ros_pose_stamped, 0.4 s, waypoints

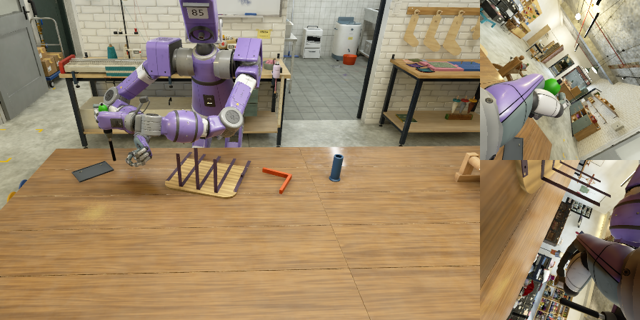R 500 -190 888, 92 -32 -21, 35 94 8, 0, tips 17 38 106, 19 50 108, 7 45 63, -11 44 56. L 469 -289 1094, -64 -77 2, -77 64 -2, 0, tips 35 -65 102, 20 -39 66, 5 -38 66, -10 -35 60. Base. Camera 1486 408 1547, -85 -15 -50, -18 98 2
right_pose: {position: {x: 0.5001, y: -0.1895, z: 0.8881}, orientation: {x: 0.161, y: 0.761, z: -0.080, w: 0.623}}
right_gripper: {position: 0.0000}
right_thumb: {thumb_x: 0.0172, thumb_y: 0.0384, thumb_z: 0.1062}
right_index: {index_x: 0.0192, index_y: 0.0504, index_z: 0.1081}
right_middle: {middle_x: 0.0068, middle_y: 0.0454, middle_z: 0.0629}
right_ring: {ring_x: -0.0107, ring_y: 0.0436, ring_z: 0.0555}
left_pose: {position: {x: 0.4685, y: -0.2892, z: 1.0941}, orientation: {x: 0.290, y: -0.637, z: 0.310, w: 0.644}}
left_gripper: {position: 0.0000}
left_thumb: {thumb_x: 0.0348, thumb_y: -0.0646, thumb_z: 0.1024}
left_index: {index_x: 0.0200, index_y: -0.0390, index_z: 0.0662}
left_middle: {middle_x: 0.0055, middle_y: -0.0381, middle_z: 0.0660}
left_ring: {ring_x: -0.0098, ring_y: -0.0355, ring_z: 0.0598}
base: {forward: 0.0000, left: 0.0000, turn_left: 0.000}

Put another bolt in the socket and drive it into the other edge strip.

right_pose: {position: {x: 0.5110, y: -0.2181, z: 0.8959}, orientation: {x: 0.154, y: 0.719, z: -0.090, w: 0.672}}
right_gripper: {position: 0.0005}
right_thumb: {thumb_x: 0.0191, thumb_y: 0.0487, thumb_z: 0.1007}
right_index: {index_x: 0.0217, index_y: 0.0399, index_z: 0.0997}
right_middle: {middle_x: 0.0068, middle_y: 0.0454, middle_z: 0.0628}
left_pose: {position: {x: 0.4683, y: -0.2892, z: 1.0945}, orientation: {x: 0.290, y: -0.638, z: 0.310, w: 0.642}}
left_thumb: {thumb_x: 0.0343, thumb_y: -0.0657, thumb_z: 0.1017}
left_index: {index_x: 0.0205, index_y: -0.0469, index_z: 0.0571}
left_middle: {middle_x: 0.0052, middle_y: -0.0459, middle_z: 0.0597}
left_ring: {ring_x: -0.0104, ring_y: -0.0444, ring_z: 0.0538}
base: {forward: -0.0001, left: 0.0002, turn_left: 0.000}
